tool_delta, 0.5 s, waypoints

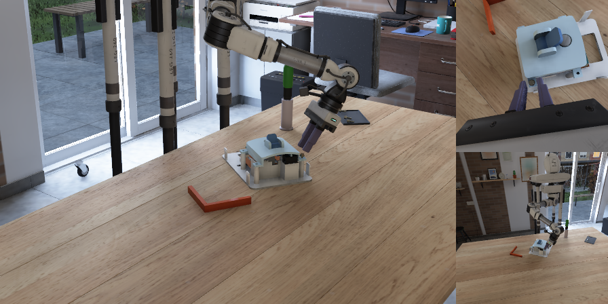R 217 679 1732, -48 87 -13, -32 -4 94, 21. Base. Camera 779, 0 37 93, 100 0 0

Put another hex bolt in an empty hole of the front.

R491528467501496480503 B500500500
